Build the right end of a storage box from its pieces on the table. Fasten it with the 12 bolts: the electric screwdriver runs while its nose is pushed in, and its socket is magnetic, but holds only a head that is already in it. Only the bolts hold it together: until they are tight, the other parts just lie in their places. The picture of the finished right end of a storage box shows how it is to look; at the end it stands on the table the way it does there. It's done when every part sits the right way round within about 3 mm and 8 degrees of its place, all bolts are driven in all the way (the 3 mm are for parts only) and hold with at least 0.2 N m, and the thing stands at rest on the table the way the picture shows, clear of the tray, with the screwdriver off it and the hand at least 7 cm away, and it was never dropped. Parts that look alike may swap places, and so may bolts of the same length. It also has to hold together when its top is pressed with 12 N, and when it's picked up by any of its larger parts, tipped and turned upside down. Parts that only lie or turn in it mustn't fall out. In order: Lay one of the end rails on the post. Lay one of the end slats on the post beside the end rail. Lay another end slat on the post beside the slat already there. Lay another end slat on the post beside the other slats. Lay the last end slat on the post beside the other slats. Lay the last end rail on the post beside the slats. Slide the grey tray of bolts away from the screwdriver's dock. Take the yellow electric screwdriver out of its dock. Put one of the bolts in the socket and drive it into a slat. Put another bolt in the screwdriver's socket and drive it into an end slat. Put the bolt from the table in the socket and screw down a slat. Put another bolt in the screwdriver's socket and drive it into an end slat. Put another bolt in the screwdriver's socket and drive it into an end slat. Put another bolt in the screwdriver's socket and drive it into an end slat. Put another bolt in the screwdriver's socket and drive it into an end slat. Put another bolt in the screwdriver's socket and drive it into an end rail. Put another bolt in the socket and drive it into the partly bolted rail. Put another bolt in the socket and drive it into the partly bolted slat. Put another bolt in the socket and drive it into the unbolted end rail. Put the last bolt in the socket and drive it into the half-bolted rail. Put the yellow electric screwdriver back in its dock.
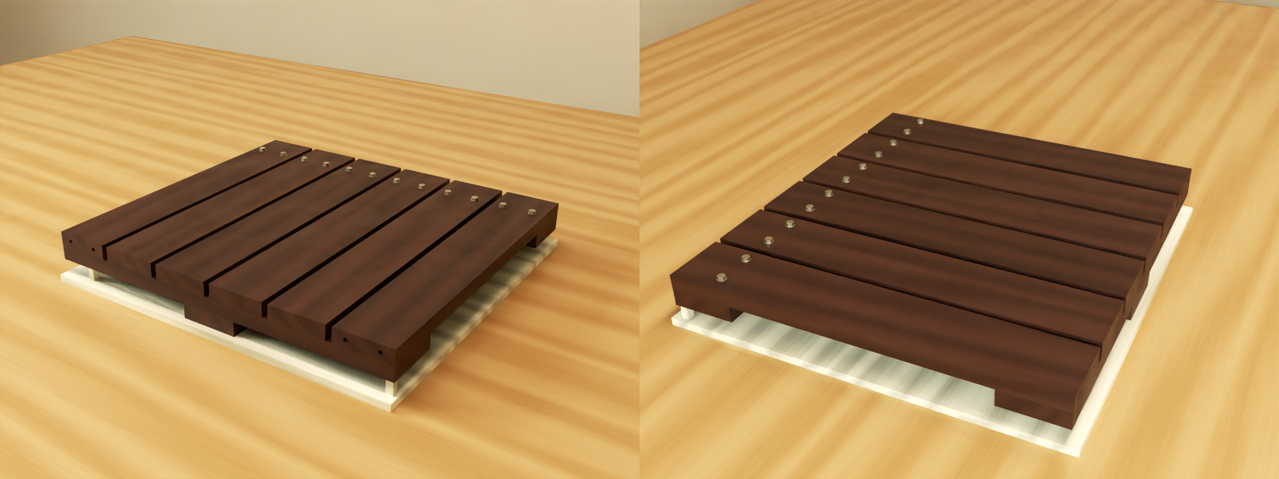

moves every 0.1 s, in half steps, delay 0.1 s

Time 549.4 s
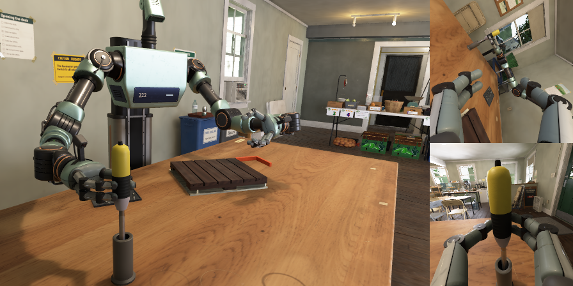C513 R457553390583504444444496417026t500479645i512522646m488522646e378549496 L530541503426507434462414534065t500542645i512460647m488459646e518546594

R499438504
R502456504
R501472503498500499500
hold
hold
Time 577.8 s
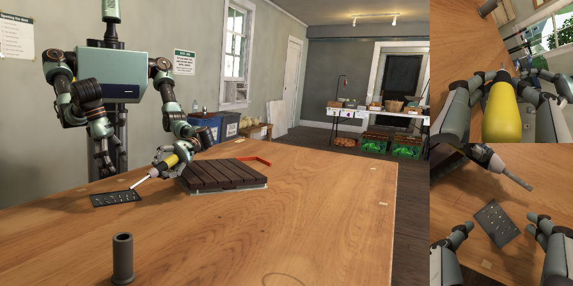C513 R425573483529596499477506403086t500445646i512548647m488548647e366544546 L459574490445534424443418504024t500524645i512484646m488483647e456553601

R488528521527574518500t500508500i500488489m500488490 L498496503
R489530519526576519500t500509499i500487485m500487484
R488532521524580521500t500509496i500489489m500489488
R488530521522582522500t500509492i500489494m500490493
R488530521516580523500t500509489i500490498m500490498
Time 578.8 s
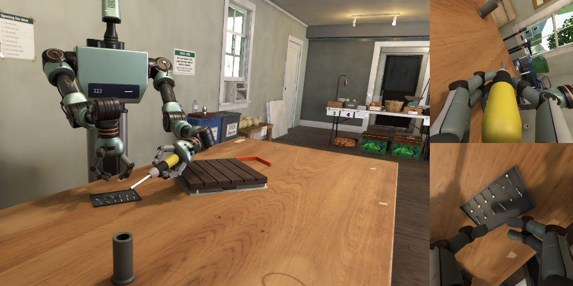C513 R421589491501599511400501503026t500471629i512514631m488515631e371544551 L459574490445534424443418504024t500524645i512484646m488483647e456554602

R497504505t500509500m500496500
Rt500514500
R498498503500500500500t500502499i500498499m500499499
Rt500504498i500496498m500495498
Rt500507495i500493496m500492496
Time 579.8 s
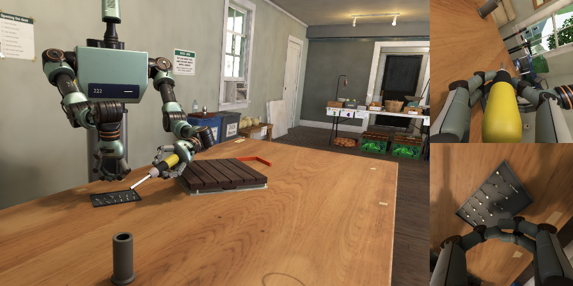C513 R421590492500599512401498512000t500490626i512505628m488505628e372543551 L459574490445534424443418504024t500524645i512484646m488483647e456554602

hold
hold
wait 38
R498504499
R498518496500502500500
R498532492
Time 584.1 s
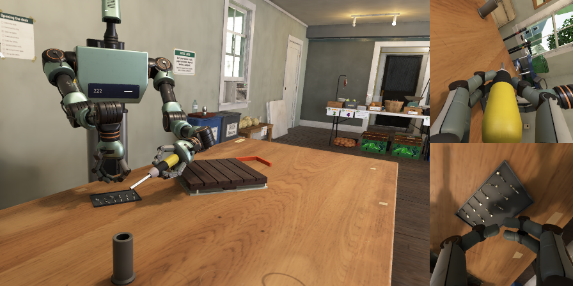C513 R421592491500599512401498513005t500489629i512510630m488510630e371543550 L459574490445534424443418504024t500524645i512484646m488483646e456554602

R499540490500504500500
R499538490
R498528496
R497520501498500499500
R499514502
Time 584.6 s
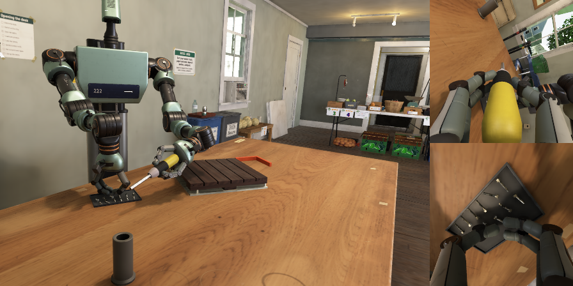C513 R421601489500599512401498515005t500489629i512510630m488510630e371541548 L459574490445534424443418504024t500524645i512484646m488483646e456554602

R497510501
hold
R499500502
R499500502t500503500i500498501m500498500
Rt500505500i500496501m500495500
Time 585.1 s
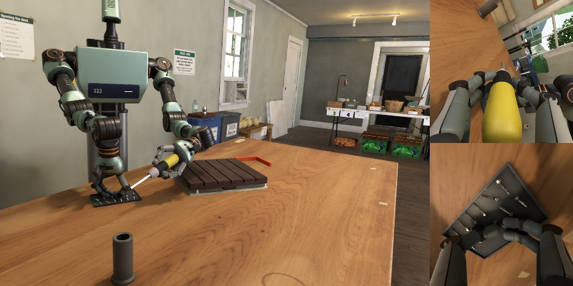C513 R421603489500599512401498515004t500489629i512510630m488510630e371541548 L459574490445534424443418504024t500524645i512484646m488483646e456554602

Rt500505500
R498500503t500504500i500496501m500495500
Rt500503498i500498499m500498499
Rt500507495i500494497m500494496
Rt500510493i500492496m500492495
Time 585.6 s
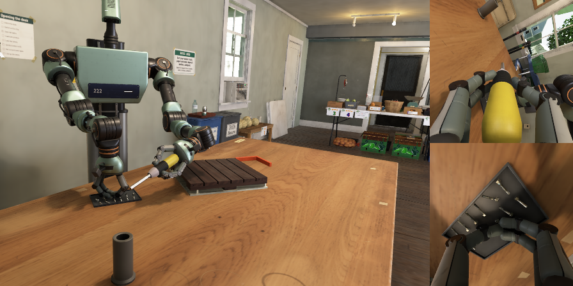C513 R421603489500599512401498515000t500495628i512505629m488505630e371541548 L459574490445534424443418504024t500524645i512484646m488483646e456554601

Rt500507496i500494498m500494497
Rt500504498i500497499m500498499
R497494505t500501499i500499500m500500501
R495488504m500501500
R496476502t500501499
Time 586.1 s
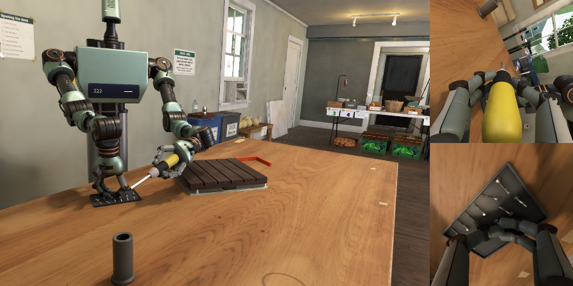C513 R421602489500599512401498515000t500496628i512505629m488504630e370542548 L459574490445534424443418504024t500524645i512484646m488483646e456554601

R499464502m500499499
R501456503
R499454502
R499468502
R499486502
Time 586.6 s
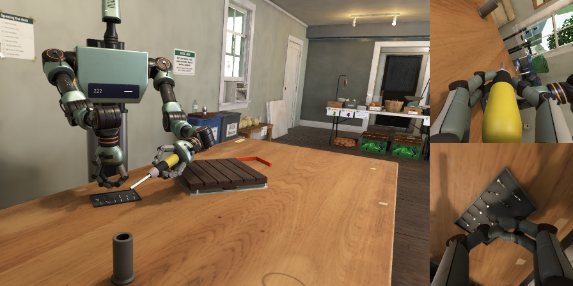C513 R421593489500599512401498515000t500495628i512505629m488504629e371541548 L459574490445534424443418504024t500524645i512484646m488483646e456554602

hold
R496496502
hold
hold
hold
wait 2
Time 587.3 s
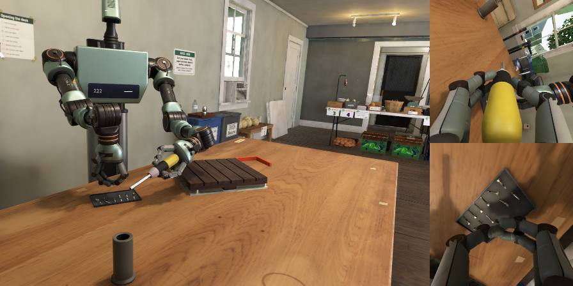C513 R421593489500599512401498515000t500495628i512505629m488504629e371541548 L459574490445534424443418504024t500524645i512484646m488483646e456554602

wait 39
L498496503498502499500
R491492499502492494500 L496490514497510491500
R484486494504482486500 L492482526495522482500
R471480490508468474500 L486472543490538472500
R462474485510454463500 L478464558484552463500
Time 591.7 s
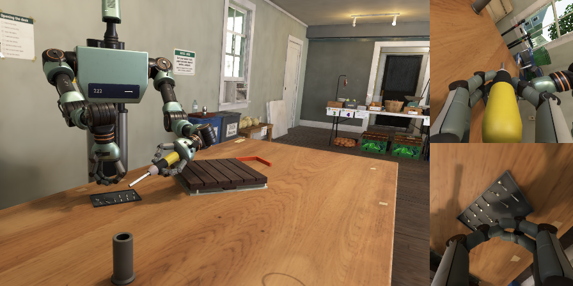C513 R419591488506599514400505506000t500495628i512505629m488504629e369542547 L458572494440537429437424514024t500524645i512484646m488483646e457553602

R461472486506446456500 L475460567483558457500
R468474491502444451500 L476462568483558460500
R482482498498446448500 L483470554487546470500i500516494
R497486501494448448500 L490478537492534480500
R512496508488452446500 L492488519498518489500
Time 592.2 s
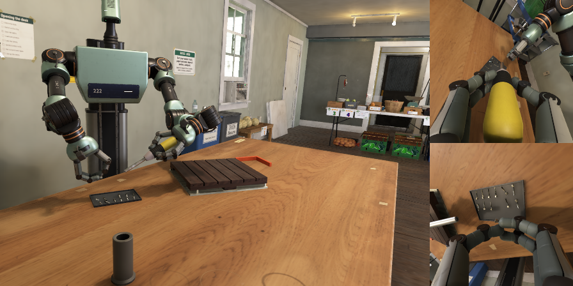C513 R413584486539588528424547456000t500495628i512505630m488504629e352548541 L455565510427552455432452556024t500524645i512484646m488483646e460550600

R522504514484454444500
R530508520481460446500
R536506522480466451500
R534500520486476464500 L501496503
R530494520491486477500t500502499i500498499
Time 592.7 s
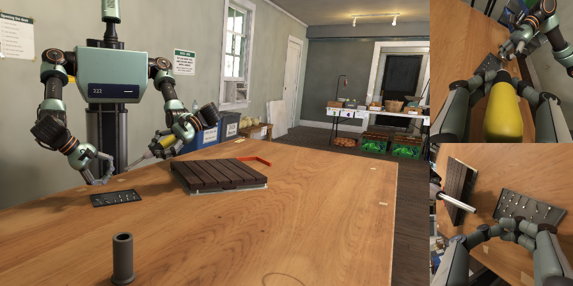C513 R420586490563571533467562429000t500495628i512505630m488504629e347552543 L454564511427553458433453558024t500524645i512484646m488483646e460550600

R523492516495494489500m500498499
R514492512t500503498m500497499
R506492506i500497499
Rt500504498
Ri500496498m500497498
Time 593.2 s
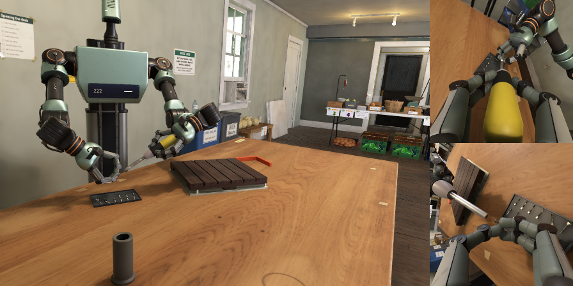C513 R424584493566567533475562426000t500496628i512504630m488503629e349553544 L454564511427553458433453558024t500524645i512484646m488483646e460550600

Rt500505497m500496498
Ri500496498
Rt500505497i500495498
Rm500496498
hold
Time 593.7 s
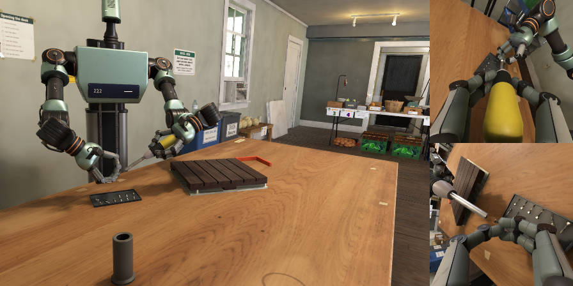C513 R424584493566567534475562426000t500496628i512504630m488503629e349553544 L454564511427553458433453558024t500524645i512484646m488483646e460550600

hold
hold
hold
Rt500506496i500495497m500496498
hold
Rm500495498
hold
hold
hold
Rm500496497
hold
hold
hold
hold
hold
hold
hold
hold
hold
hold
hold
hold
hold
hold
Lt500479492
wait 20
R499498504497502501500
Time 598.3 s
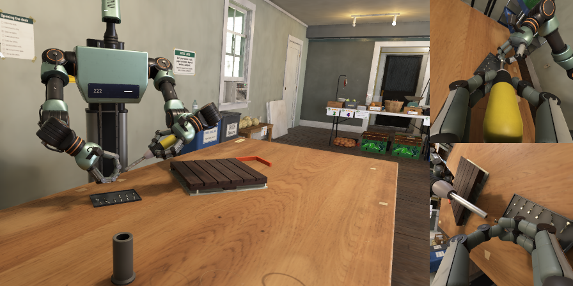C513 R424584493566567534475562426000t500496629i512504630m488502630e349553544 L454564511427553458433453558024t500524645i512484646m488483646e460550600

R503496507494504501500
R506494509492508502500
R507492512488512504500
R507494514487514506500
R507494512488512504500
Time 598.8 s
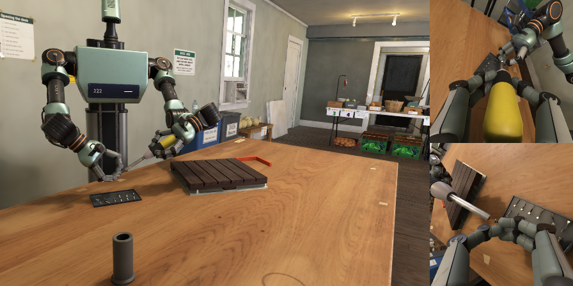C513 R426584494566572522466555423000t500496629i512504630m488502630e349558551 L454564511427553458433453558023t500524645i512484646m488483646e460550600

R503494507
R502494504497502501500
R502496504
R502496504
R502496504
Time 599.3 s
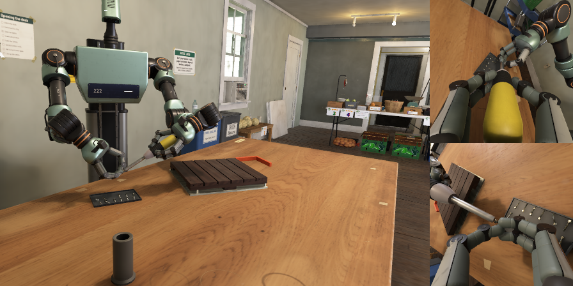C513 R427583495566573518464552423000t500496629i512504630m488502630e350559553 L454564511427553458433453558023t500524645i512484646m488483646e460550600

hold
R499498504
R499500504
hold
hold
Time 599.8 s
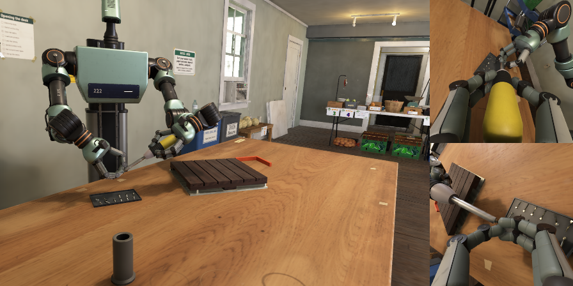C513 R428583495566573518464552423000t500496629i512504630m488502630e350559554 L454564511427553458433453558024t500524645i512484646m488483646e460550600

R501498503502498501500
R501498503502496504500
R501496503496496507500
R501496503484502509500
R499494504481502511500
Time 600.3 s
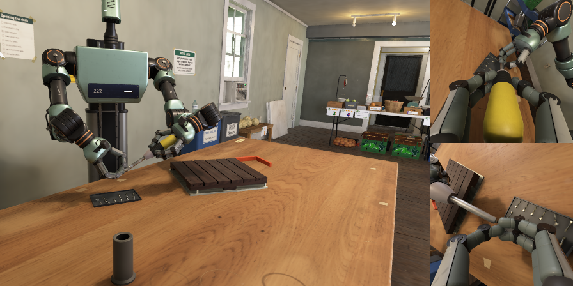C513 R428583495563575518463549421000t500496629i512504630m488502630e351558553 L455564511427553458433453558023t500524645i512484646m488483646e460550600

R499492502491492518500
R498492499497488519500
R499492497488496514500
R499494502483502508500
R499494504491500506500
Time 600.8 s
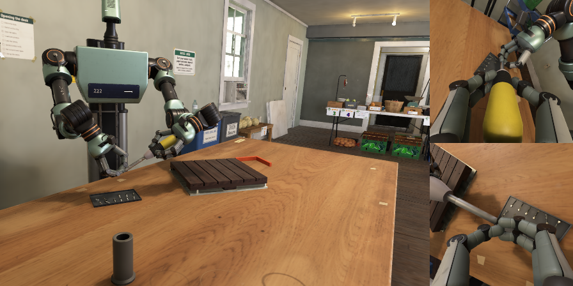C513 R428583495552585510460534415000t500496628i512504630m488502630e356557554 L455565511427553458433453558023t500524645i512484646m488483646e460550600

R498494503498496506500
hold
hold
hold
hold
hold
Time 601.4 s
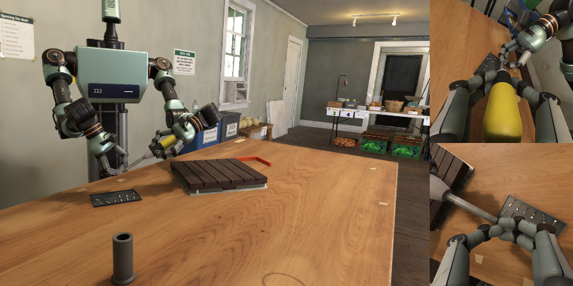C513 R427582495549587509461531414000t500496628i512504630m488502630e358557555 L455564511426553458433453558023t500524645i512484646m488483646e460550600

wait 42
R501498503
R501500503
Rt500502498i500498498m500499499
Rt500495500i500504500m500506500
Rt500490501i500509501m500510501
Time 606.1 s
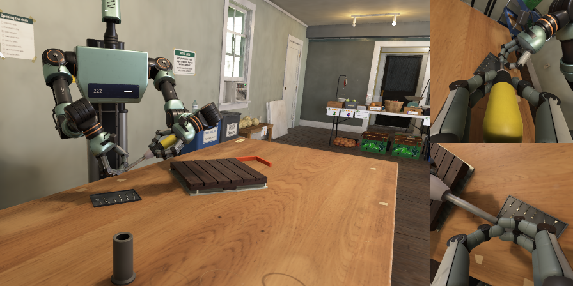C513 R428582495549587509461531414000t500496628i512504630m488503630e358557555 L455564511427553458433453558023t500524645i512484646m488483646e460550600

Rt500489501i500510501m500510501
Ri500508501
Ri500503500
Rt500499500
hold
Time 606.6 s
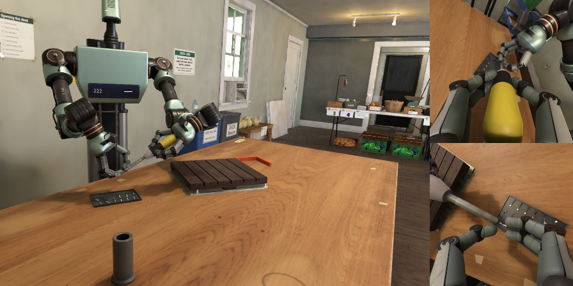C513 R428582495549587509461531414011t500485629i512514631m488513631e358557555 L454564511427553458433453558023t500524645i512484646m488483646e460550600

hold
R499496502
R497494501
R494490501 L501496503498500499500
R488480499 L505496503497502498500
R481474499502504501500 L512492503494506491500
R476476496509514508500 L534482503484514477500m500519492
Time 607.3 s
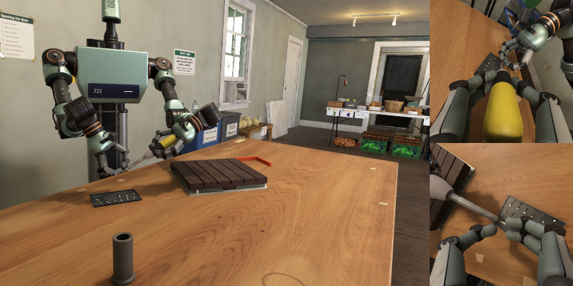C513 R427581495549587509461531414012t500485629i512514631m488513631e358557555 L455564511427553457433454559023t500524645i512484646m488483646e460550600

R474484492515528517500t500503500i500497500m500497500 L557472504472524462500
R476500489520546528500t500503499i500498499m500498499 L577466508464534452500
R480516487523560537500t500507496i500495497m500494497 L589464511463542447500
R481522485526570541500t500510494i500492495m500492495 L594462514464544445500
R481524485521574540500i500493496m500493496 L593464519468546447500
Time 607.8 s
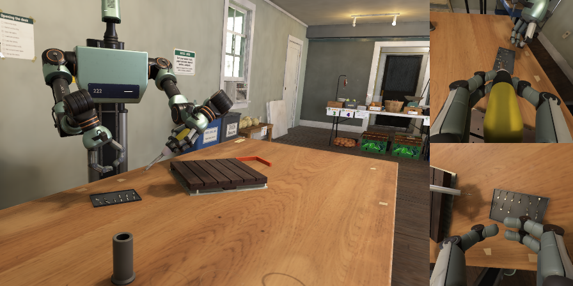C513 R421579492535593508430532436006t500488628i512511630m488511630e360553552 L472559512437566459441494581023t500524645i512485646m488483646e468541597

R480526487516578542500t500505499i500495499m500496499 L593468523472550448500
R481526485510578543500t500494505i500504504m500505504 L595470527474552449500
R482526483505576539500m500505504 L599474532476554450500
R482524483500572536500 L595478537479558452500
R485518490497558529500 L594480543482560455500i500515495
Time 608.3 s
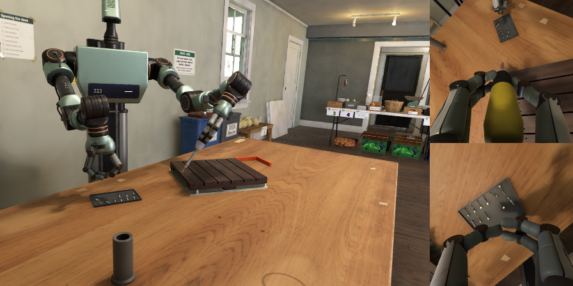C513 R415588486501600508400501508002t500490629i512509630m488509630e369543548 L503552517456583465496537593023t500524645i512485646m488483646e480525595

R489508495495538518500 L589482547484560458500
R492502497496520509500 L585486552488562461500
L582488557491564463500i500515494
L576494555493560467500
L563500549496554473500
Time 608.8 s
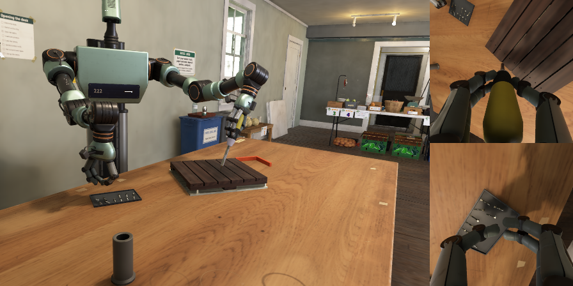C513 R413590484491599507406489533004t500489629i512510631m488510631e370541547 L528548528470592475558538572023t500524645i512485646m488483646e487514598

L546508540497542479500
L529512529500530486500
L511514517500516493500
L497508505499506497500
L493506500
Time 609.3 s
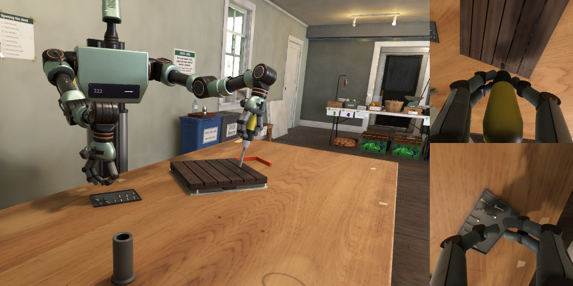C513 R413590484491599507406489532004t500489629i512510631m488510631e370541547 L537551534476595481580530551023t500524645i512485646m488483646e489513599

L493498500
hold
hold
hold
hold
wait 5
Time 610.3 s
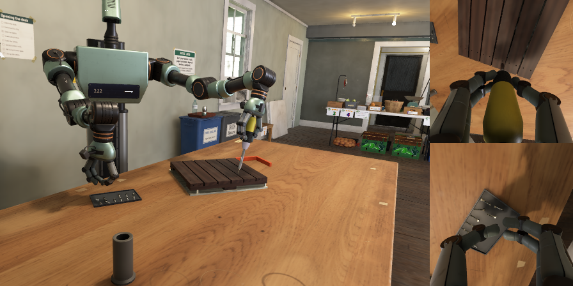C513 R413590484491599507406489532004t500489629i512510631m488510631e370541547 L537552533476595481581530551023t500524645i512485646m488483646e489513599

hold
hold
hold
hold
hold
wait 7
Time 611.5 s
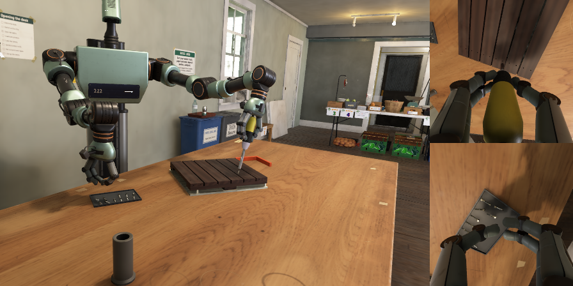C513 R413590484491599507406489532004t500489629i512510631m488510631e370541547 L537552533476595481581530551023t500524645i512485646m488483646e489513599

hold
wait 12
Li500516493
hold
hold
hold
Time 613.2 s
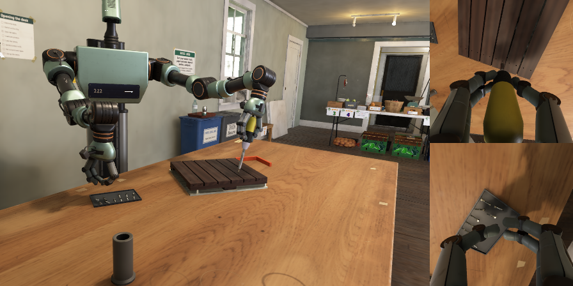C513 R413590484491599507406489532004t500489629i512510631m488510631e370541547 L537552533476595481581530551023t500524645i512485646m488483646e489513599

hold
hold
hold
hold
hold
hold
hold
Lm500518493
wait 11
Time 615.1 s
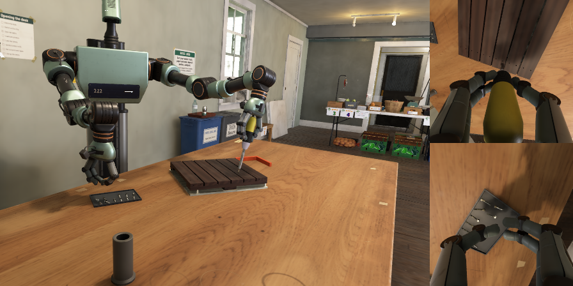C513 R413590484491599507406489532004t500489629i512510631m488510631e370541547 L537552533476595481581530551023t500524645i512485646m488483646e489513599

hold
hold
hold
hold
hold
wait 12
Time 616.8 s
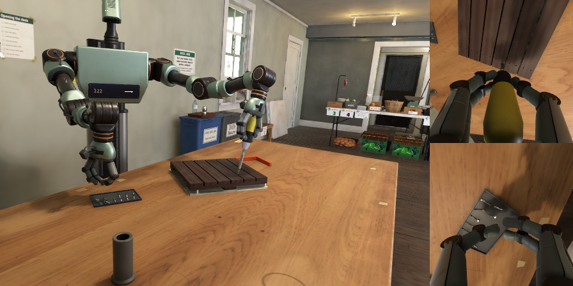C513 R413590484491599507406489532004t500489629i512510631m488510631e370541547 L537552533476595481581530551023t500524645i512485646m488483646e489513599

hold
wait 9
L495498504
L493506503502500501500
L493512503
L494508501
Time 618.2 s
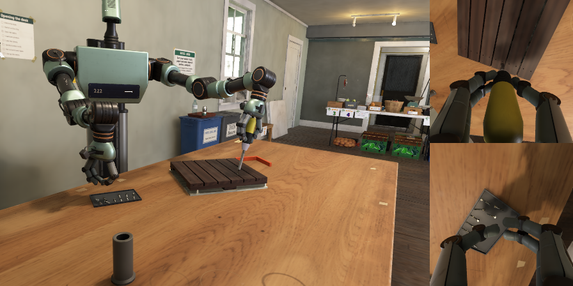C513 R413590484491599507406489532004t500489629i512510631m488510631e370541547 L537554533476595482580530551023t500524645i512485646m488483646e489513599

L494504501
L493500503500500500500
L495500504
L497498505
L498498506
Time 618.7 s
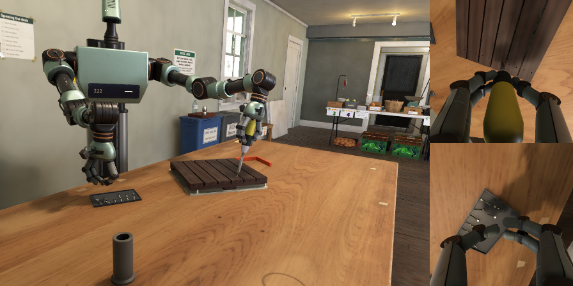C513 R413590484491599507406489532004t500489629i512510631m488510631e370541547 L537556533476595482580530551023t500524645i512485646m488483646e489513599

L499498504
L499498504
L497498505501500498500
L495496504502500497500
L488494497506500492500
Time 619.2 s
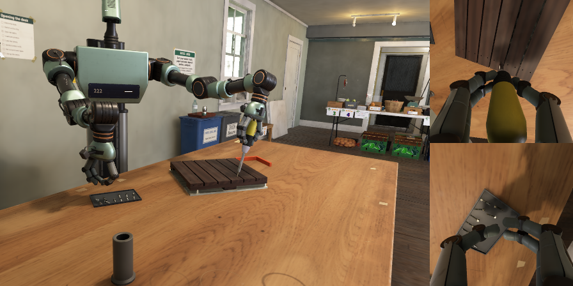C513 R413590484491599507406489532004t500489629i512510631m488510631e370541547 L538556534476596482580530551023t500525645i512485646m488483646e489513599

L482494491508500488500
L477494487511500488500
L474496485512500486500
L472498484513500484500
L476500486512500486500
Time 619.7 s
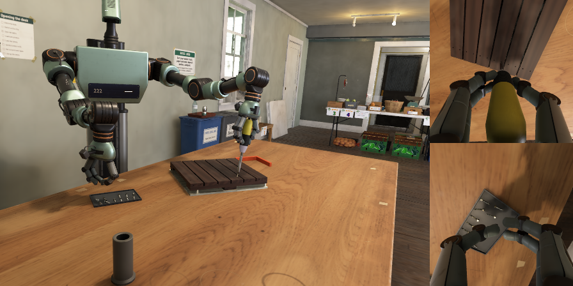C513 R413590484491599507406489532004t500489629i512510631m488510631e370541547 L533554530486598490583517553023t500525645i512485646m488483646e485515595

L477500487511500488500
L479502491509500489500
L484502494
L491504499502500497500
L494504501501500498500
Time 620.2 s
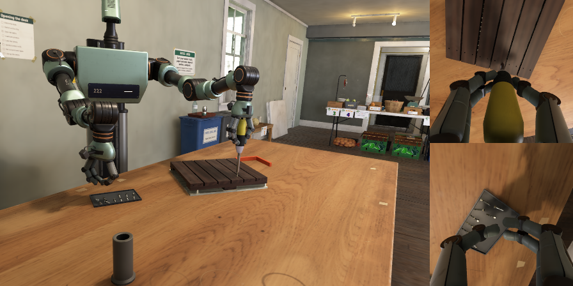C513 R413590484491599507406489532004t500489629i512510631m488510631e370540547 L529554527495600497584505554023t500525645i512485646m488483646e480515591

hold
hold
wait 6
L498500503
L498496503
L498492506
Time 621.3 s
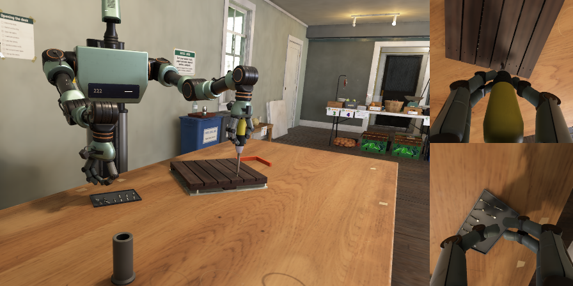C513 R413590484491599507406489532004t500489629i512510631m488510631e370540547 L529554527496600498584505554023t500525645i512485646m488483646e479515591

L500490507498500503500
L508488510494500508500m500517493
L514488514491500511500t500478491
L518492519488500514500
L520494521487500516500
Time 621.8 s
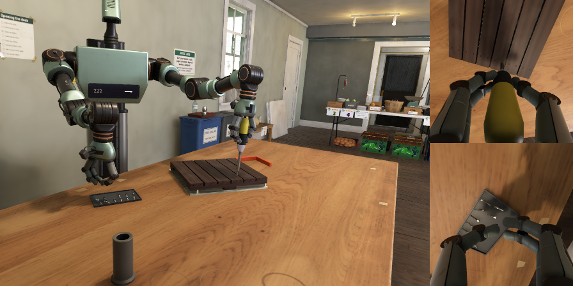C513 R413590484491599507406489532004t500489629i512510631m488510631e370541547 L532553529488599492583514554023t500524645i512485646m488483646e483514593

L521494519484500516500
L518494519486500514500
L513496516489500512500
L508494513493500507500
hold
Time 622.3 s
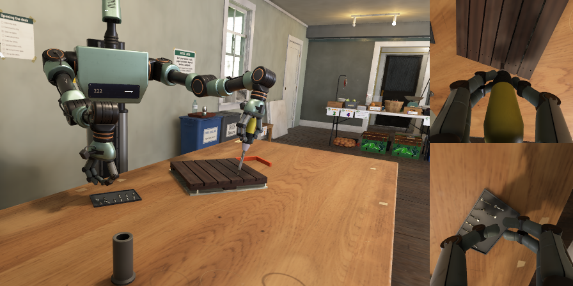C513 R413590484491599507406489532004t500489629i512510631m488510631e370541547 L538553533476595482580530551023t500524645i512485646m488483646e489510598

L497494505499500502500
L493496503
hold
hold
hold
